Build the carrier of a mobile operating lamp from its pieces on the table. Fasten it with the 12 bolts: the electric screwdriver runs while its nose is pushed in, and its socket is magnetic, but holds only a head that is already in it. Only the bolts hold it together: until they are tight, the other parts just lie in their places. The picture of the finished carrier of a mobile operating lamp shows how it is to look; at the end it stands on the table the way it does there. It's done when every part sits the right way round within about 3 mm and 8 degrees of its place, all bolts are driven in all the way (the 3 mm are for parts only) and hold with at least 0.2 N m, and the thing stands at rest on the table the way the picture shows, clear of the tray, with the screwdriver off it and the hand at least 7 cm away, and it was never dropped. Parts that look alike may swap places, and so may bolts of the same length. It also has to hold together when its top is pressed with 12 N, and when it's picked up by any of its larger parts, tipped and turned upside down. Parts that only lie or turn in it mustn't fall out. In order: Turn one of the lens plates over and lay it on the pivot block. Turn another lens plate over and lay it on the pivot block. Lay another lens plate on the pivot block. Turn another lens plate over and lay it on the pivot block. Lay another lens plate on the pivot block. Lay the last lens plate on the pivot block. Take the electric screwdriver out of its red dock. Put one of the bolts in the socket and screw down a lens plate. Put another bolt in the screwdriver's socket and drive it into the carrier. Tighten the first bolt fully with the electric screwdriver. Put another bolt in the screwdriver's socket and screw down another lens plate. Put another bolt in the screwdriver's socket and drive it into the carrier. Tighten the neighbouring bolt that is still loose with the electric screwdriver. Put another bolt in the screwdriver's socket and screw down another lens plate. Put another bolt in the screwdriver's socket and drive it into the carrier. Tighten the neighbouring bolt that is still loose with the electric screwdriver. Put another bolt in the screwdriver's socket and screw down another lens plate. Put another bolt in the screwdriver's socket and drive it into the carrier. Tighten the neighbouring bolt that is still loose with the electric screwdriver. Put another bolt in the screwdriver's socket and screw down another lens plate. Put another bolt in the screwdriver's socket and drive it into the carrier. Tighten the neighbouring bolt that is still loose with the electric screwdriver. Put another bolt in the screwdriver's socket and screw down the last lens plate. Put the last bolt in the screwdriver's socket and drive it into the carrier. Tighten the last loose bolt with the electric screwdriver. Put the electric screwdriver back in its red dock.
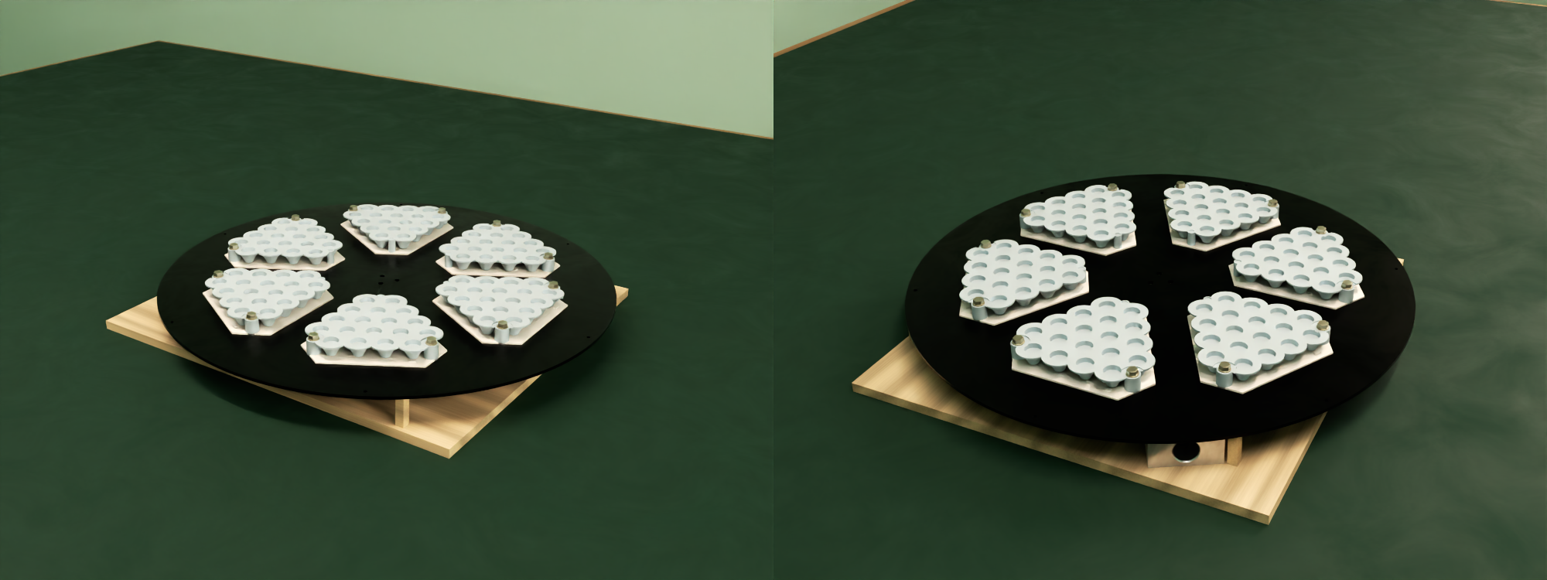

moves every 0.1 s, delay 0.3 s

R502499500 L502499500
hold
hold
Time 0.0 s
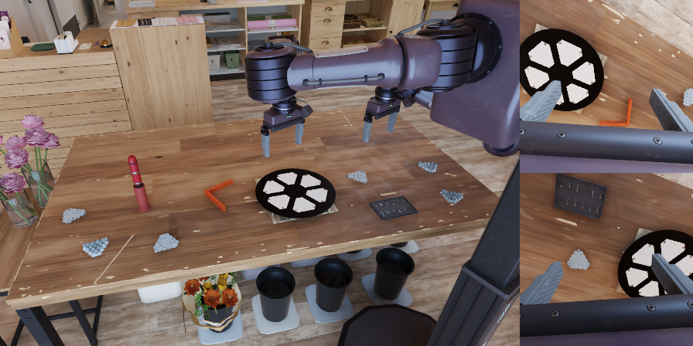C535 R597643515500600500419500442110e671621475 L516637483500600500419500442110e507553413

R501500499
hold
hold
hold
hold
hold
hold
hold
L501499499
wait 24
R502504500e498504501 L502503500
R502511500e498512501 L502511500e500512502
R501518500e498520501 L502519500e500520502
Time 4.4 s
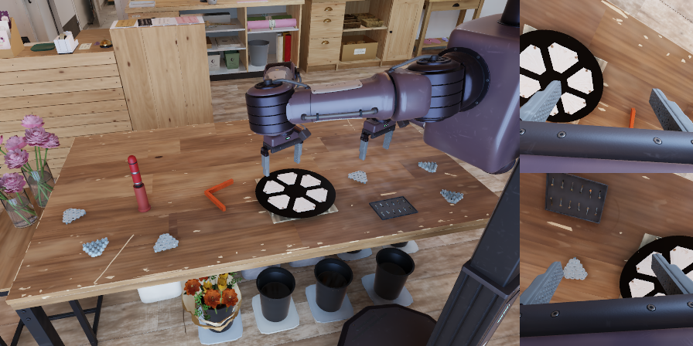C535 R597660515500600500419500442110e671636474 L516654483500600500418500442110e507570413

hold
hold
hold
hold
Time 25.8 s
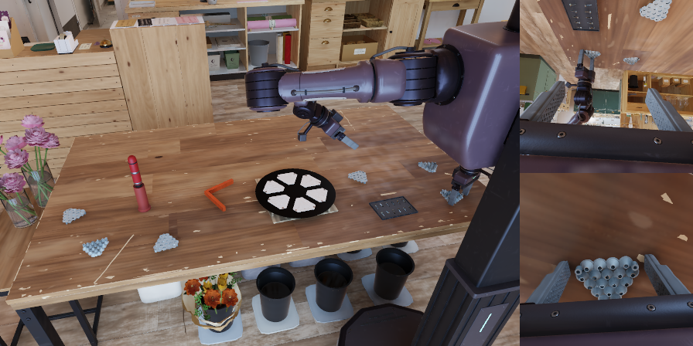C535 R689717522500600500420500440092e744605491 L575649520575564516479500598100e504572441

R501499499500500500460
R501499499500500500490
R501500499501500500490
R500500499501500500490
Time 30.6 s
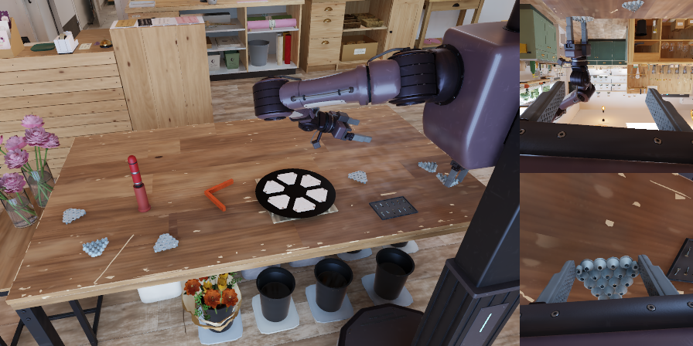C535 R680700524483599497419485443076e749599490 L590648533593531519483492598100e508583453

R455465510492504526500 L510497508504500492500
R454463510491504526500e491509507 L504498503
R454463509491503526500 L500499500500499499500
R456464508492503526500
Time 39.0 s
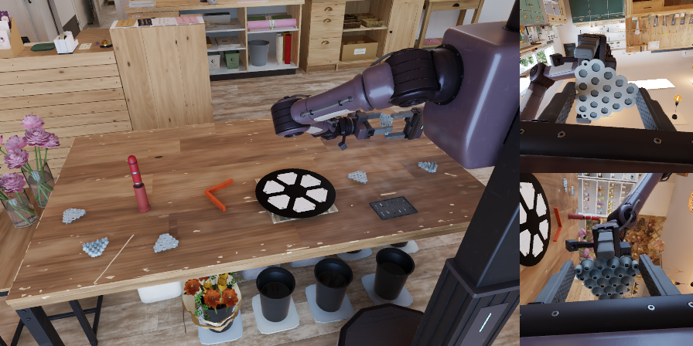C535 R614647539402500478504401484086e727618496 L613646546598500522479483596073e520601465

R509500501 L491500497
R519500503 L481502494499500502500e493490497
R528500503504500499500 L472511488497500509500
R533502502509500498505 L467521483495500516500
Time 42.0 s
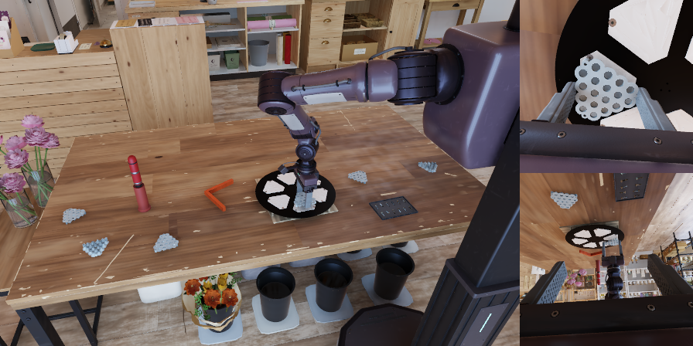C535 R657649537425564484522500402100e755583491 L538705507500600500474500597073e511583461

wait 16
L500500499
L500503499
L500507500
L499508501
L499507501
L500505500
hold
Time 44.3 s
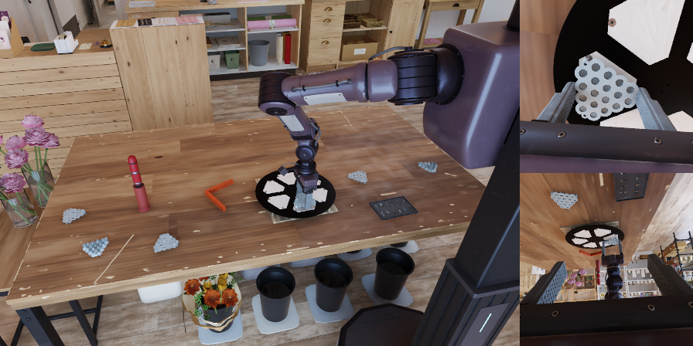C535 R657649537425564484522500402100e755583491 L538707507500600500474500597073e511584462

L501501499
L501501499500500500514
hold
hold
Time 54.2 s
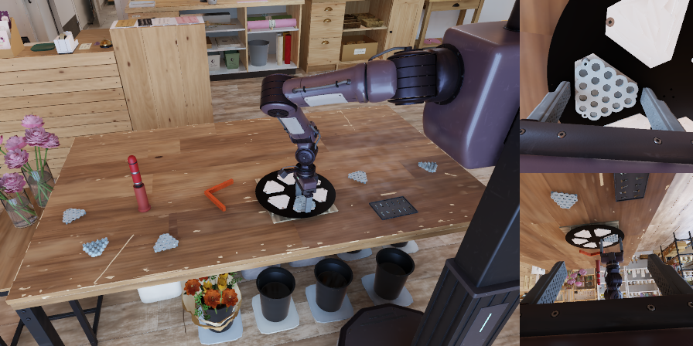C535 R657649537425564484522500402100e755583491 L538710508500600500474500597087e512586463

R521535523501503482500 L519464503502500489500
R521537524502503481500 L527463507503501484500
R521539525502504481500 L530462509504501481500
R521539526502504482500e477511523 L530461508505501480500
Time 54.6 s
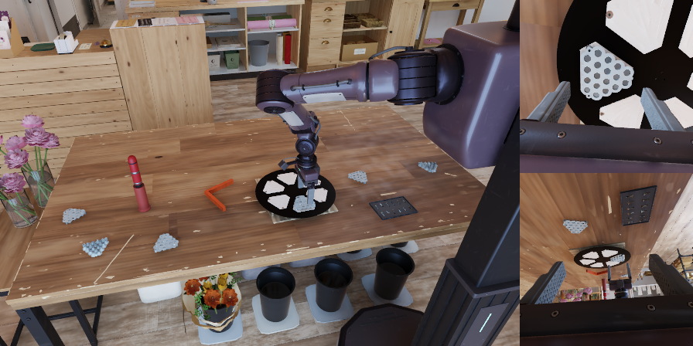C535 R663659544436576486518498402103e751587496 L540699508505600501475500597087e509580458

R521537525503504482500 L531459508505501480500
R522535525503504481500 L532457507504501480500e497490488
R523535525503504481500 L532457507504501480500
R523536526504505482500 L531460509505501480500
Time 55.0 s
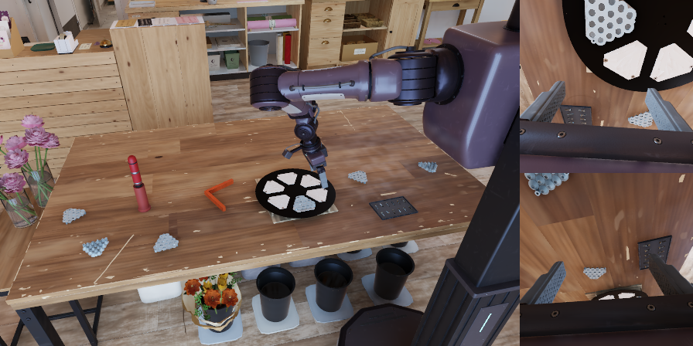C535 R671675554456589490513495401103e742592505 L551684512528596506476501597099e506575450

R521536524504504483500 L527462507505501481500
R518533520504503486500 L523463505504501483500
R511526511503503491500 L518470503503500487500
R505519503 L514478502503500490500
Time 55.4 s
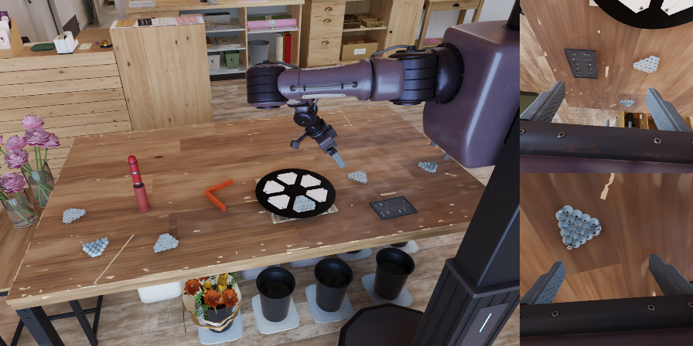C535 R682693568485599496505497400103e731597513 L567663516558580513478501598099e505572444

R502511499501500498500 L508488501
L503496500
L501499499500500499500
hold
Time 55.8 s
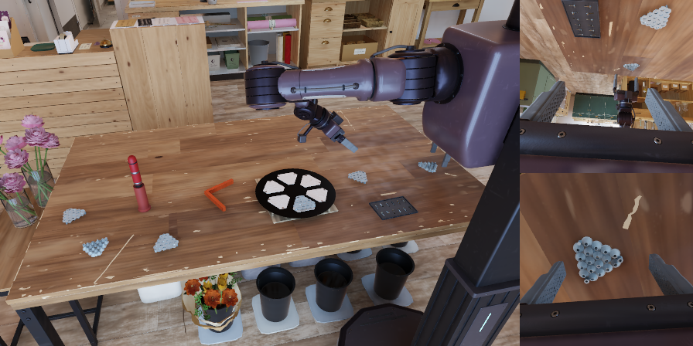C535 R687705574499600500501500400103e721601517 L575650518574566516479500598099e504571440

hold
hold
hold
hold
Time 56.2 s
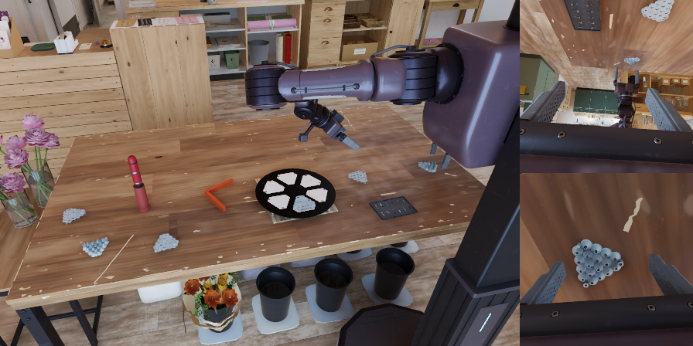C535 R687707574500600500501500400103e721601517 L576649519575564516479500598099e504571440

hold
B503503500
B510510500
B515515500
B513513500
hold
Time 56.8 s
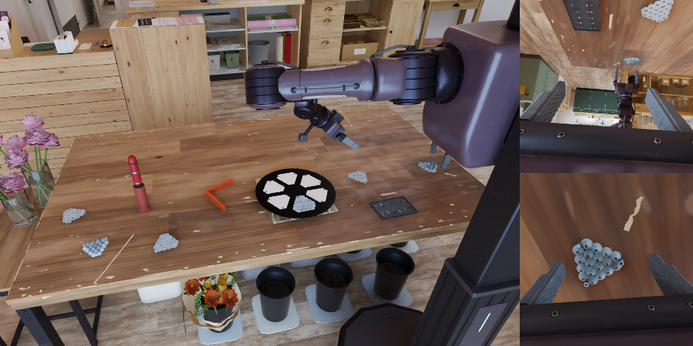C535 R687706574500600500501500400103e720601517 L576649519575564516479500598099e504571440

hold
hold
hold
hold
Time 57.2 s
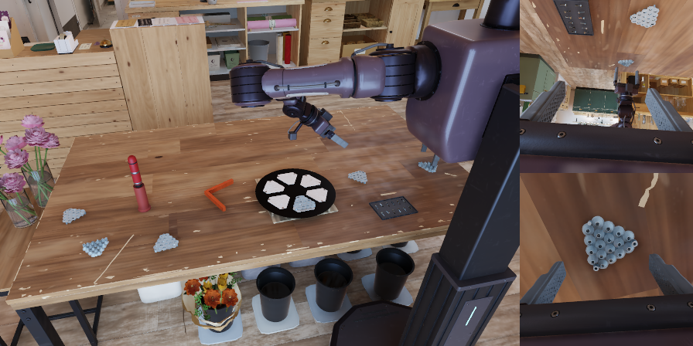C535 R679707579501600500501500400103e714601521 L568650524575564516479501598099e498571444

hold
hold
hold
hold
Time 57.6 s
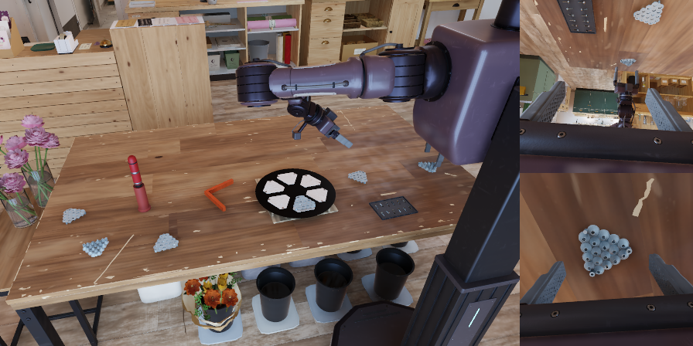C535 R682706577500600501501501400103e715601521 L571649522575564516479500598099e498571444

hold
R501499499
hold
hold
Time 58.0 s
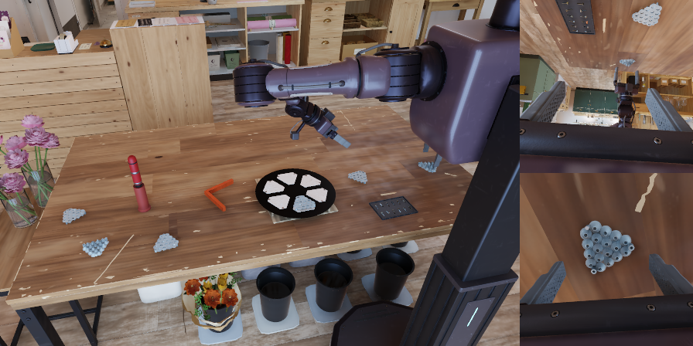C535 R681706578500600500501500400103e715601521 L569649523575564516479500598099e498571444

hold
hold
hold
hold
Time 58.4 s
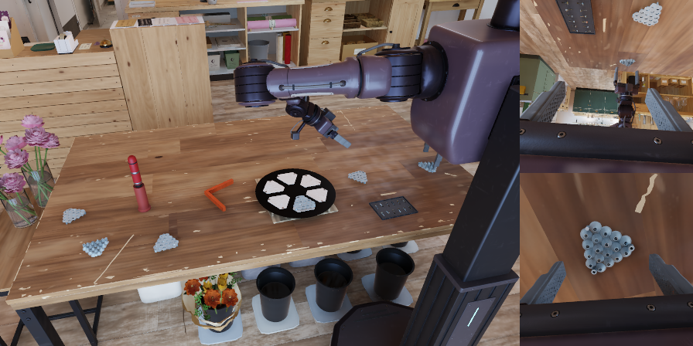C535 R681706578500600500501500400103e714601521 L570649523575564516479500598099e498571444

hold
hold
hold
hold
hold
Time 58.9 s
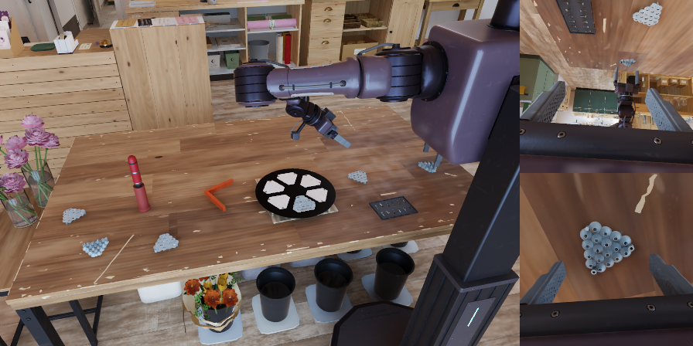C535 R681706578500600500501500400103e714601521 L570649522575564516479500598099e498571444

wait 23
R500500498500498500489
R499502498500493500500
R497504497500487500500
R496506496500482500500
R495507496500479501500
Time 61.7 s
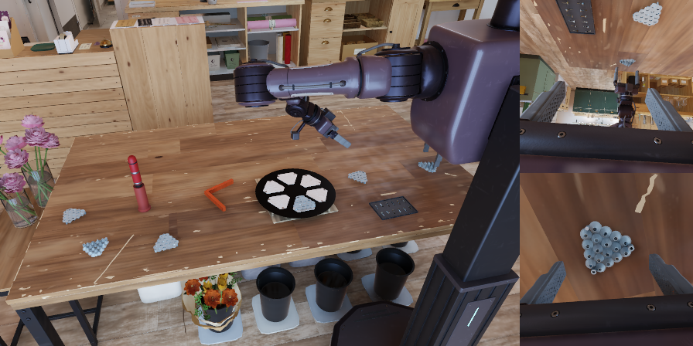C535 R681706578500600500502500400103e714601521 L570649523575564516479500598099e498571444

R495508496500479501500
R495508497501480500500
R496508497501484500500
R498509497500490500500
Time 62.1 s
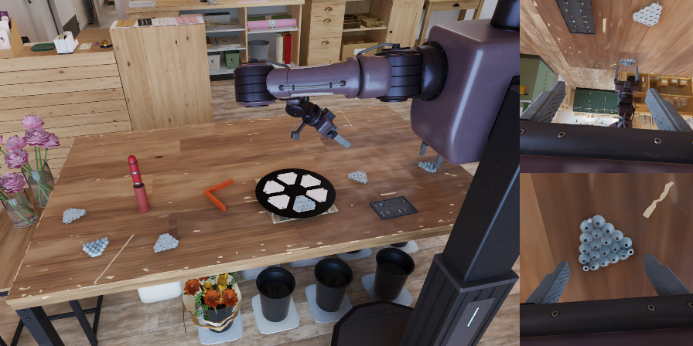C535 R679709577500600500528500404092e713601522 L570649523575564516479500598099e498571444

R499509497500495500500
R500508498
R501505499
R502503499
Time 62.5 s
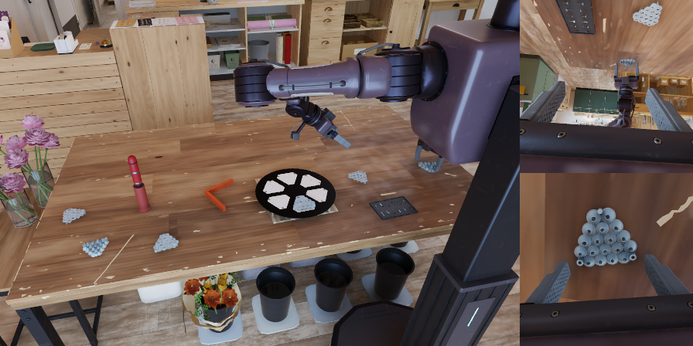C535 R678713576500600500549500413092e710602522 L570649523575564516479500598099e498571444

R501502499
R501501499500500500460
R501500499500500500460
R501500499500500500460
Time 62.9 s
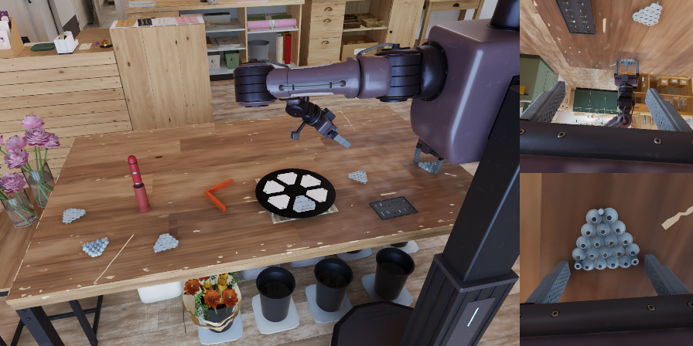C535 R677717576500600500552500414092e709603522 L570649523575564516479500598099e498571444

hold
R500499498500500500460
R501499498500500500490
R501499499500500500490
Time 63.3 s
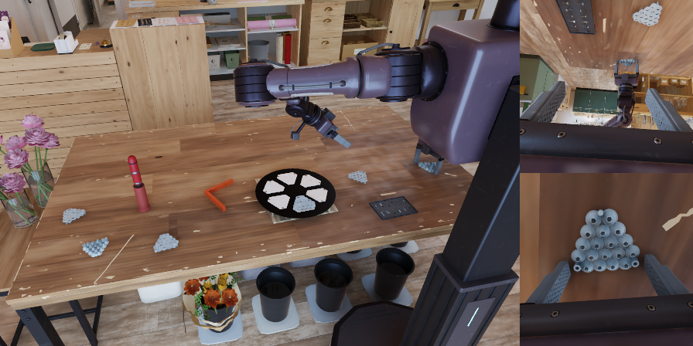C535 R678717576500600500552500414086e708604522 L570649523575564516479500598099e498571444

R501499499500500500490
R500499499
hold
hold
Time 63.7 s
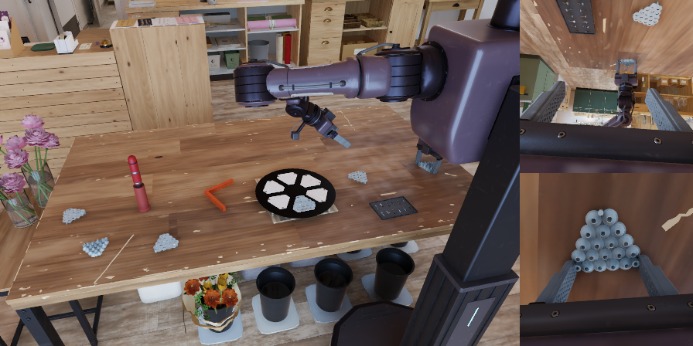C535 R678717576500600500552500415077e708604522 L570649523575564516479500598099e498571444

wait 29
R501496499 L502500500499499499500
R501487499 L506501503496496495500
R499477498500500501500 L511502506492492491500
R493470496499500505500 L516502509487489486500
R485466494498500509500 L520502512483487482500
R474466488496500516500 L523503514480487481500
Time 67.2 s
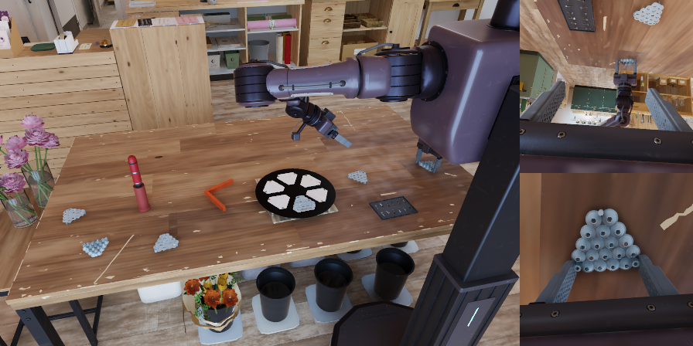C535 R678715576500600500552500415077e710603522 L571649523577562517476504597099e498572445

R465467482495500522500 L523503514479487480500
R459468478494500525500 L523504513478488479500
R455468477494500527500 L522504513478490479500
R455467478494500527500 L521504514477492479500
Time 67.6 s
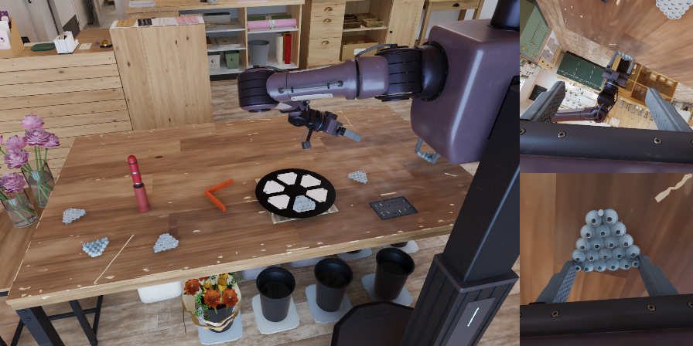C535 R671701573486599497551505414077e719598520 L579651529587546518464535586099e500578451

R456466479494500527500e509503491 L520503513477493479500
R456466479494500528500 L519503512478495481500
R456466478494500528500 L516502510481497483500
R456465478494500527500 L512501508486498487500
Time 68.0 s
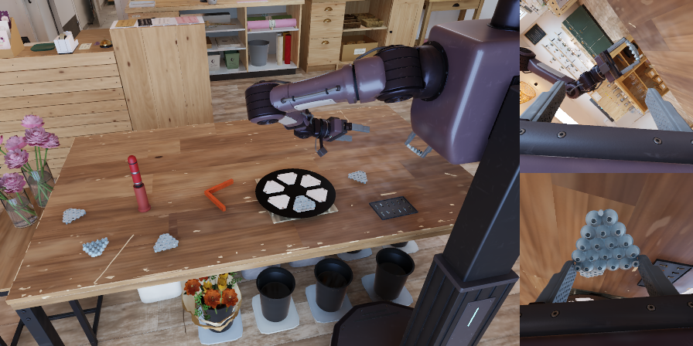C535 R654688564454588490548516414077e727598514 L588653535595526520468569565099e504589457

R457464478494500527500 L508501505491499491500
R458463479494500527500 L504500502495499496500
R460462480495500527500 L501499499499500499500
R464464480495500526500
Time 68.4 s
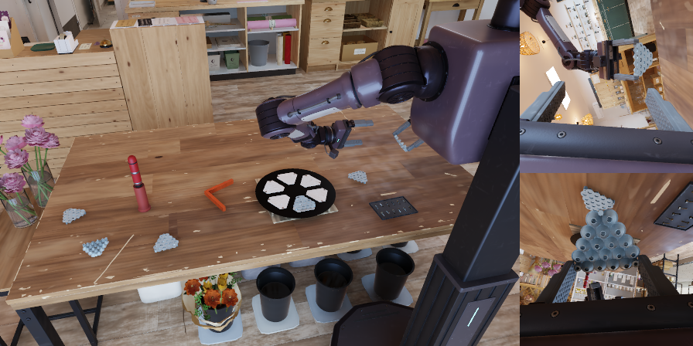C535 R632671554420557483538526411077e730602509 L596654541598503521489593536099e511601461

R468468482495500523500 L500499499
R476476487496500517500
R485484491497500512500
R493492495
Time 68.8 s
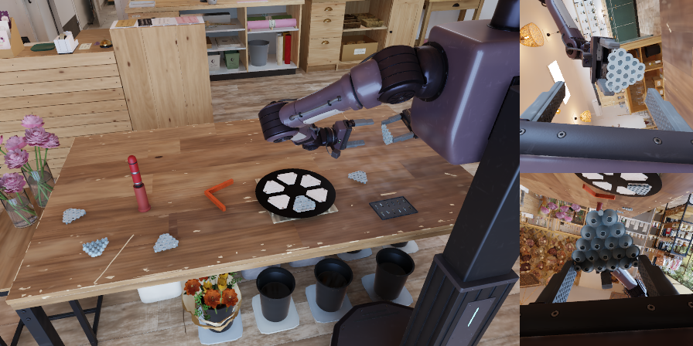C535 R616657547405524479528531409077e727610504 L597654541598500521493595532099e512603462

hold
hold
hold
hold
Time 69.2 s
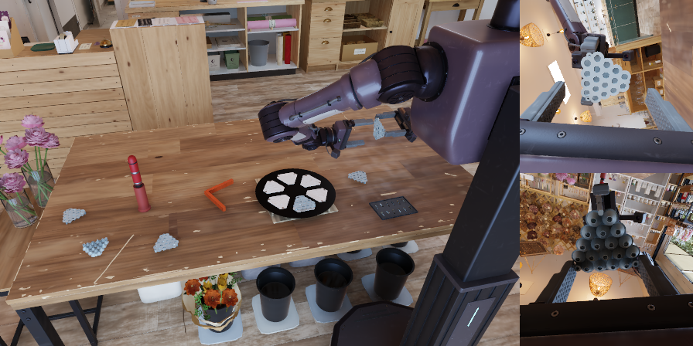C535 R607647542402500478520532407077e724615502 L597654541598500521493595532099e512603462

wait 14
L501499499500500500490
L508499500
L516499502500499500500e505503507
L518499502
R501499499 L517499502
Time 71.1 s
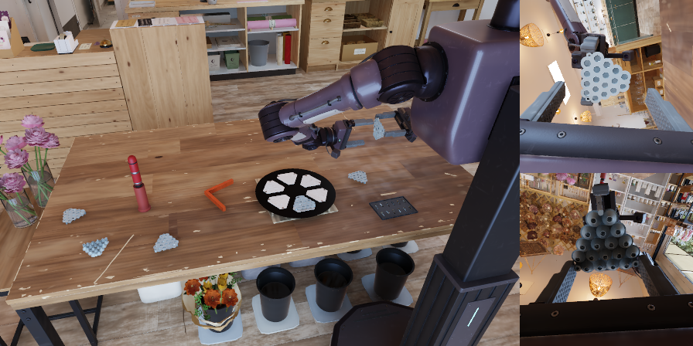C535 R607647542402500478521532407077e724615502 L597654541598500521493595532099e512603462

L516499502
L512499502
L506499501
L502500499
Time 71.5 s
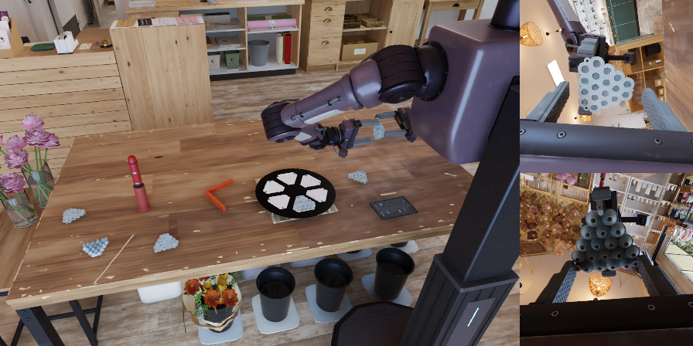C535 R607647542402500478521532407077e724615502 L604654543598500522493595532089e514605464

hold
L500499499500500500460
L500499499501500500460
L500499499501500500460
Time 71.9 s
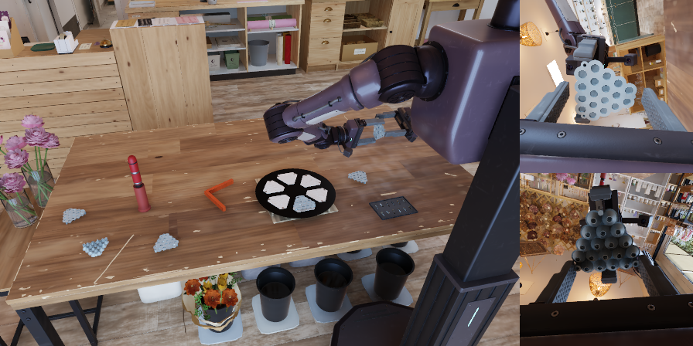C535 R607647542402500478521532407077e724615502 L608654543598500522493595531089e515606465

hold
L500499499500500500460
L500500499500500500490
L500500499500500500490
L500500499500500500490
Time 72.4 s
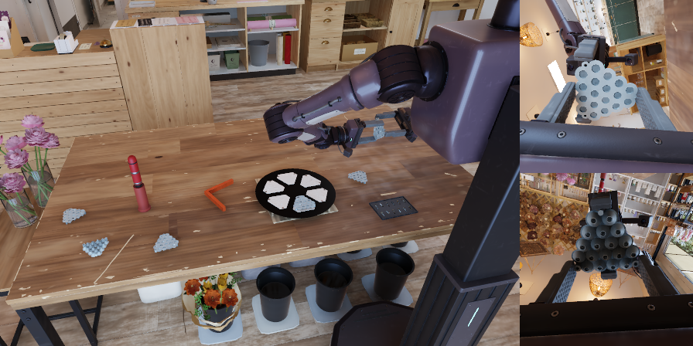C535 R607647542402500478521532407077e724615502 L608654543598500522493594532074e515606465

hold
R500499498500500501500
hold
hold
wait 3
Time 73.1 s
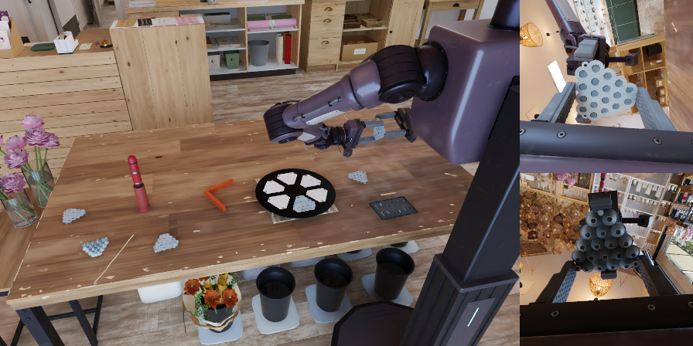C535 R607648542402500479520532407077e724615501 L607654543598500522493594532074e516606465

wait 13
R501498499500500500518
hold
R500499499
L500500499
hold
hold
hold
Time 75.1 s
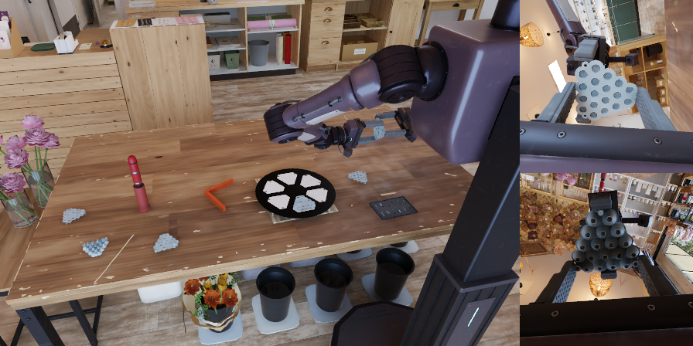C535 R607647542402500479520532407077e724615501 L608654543598500522493594532074e516606465

R507499500 L494499497500500501500
R517499503 L484500494500500502500
R527499504500500499500 L477506491499500507500
R535500504499500496505 L474516490498500516500
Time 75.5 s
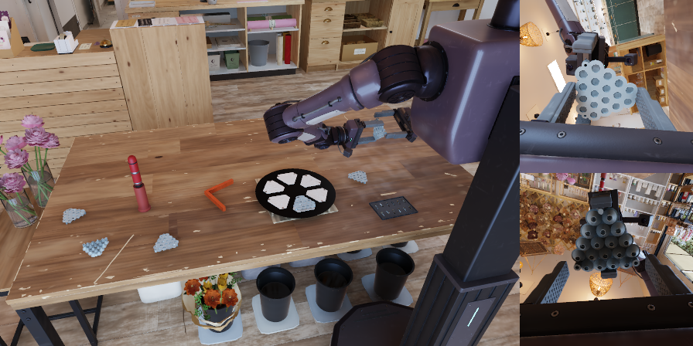C535 R607647542402500479520532407095e724615501 L607654543598500522493594532074e516606465

R540501502498500489500 L474524489497501522500
R542501499496501481500 L475527488497501525500
R542500495495502475500 L475528488497501526500
R542501493494503473500 L475529489496501526500e494481506
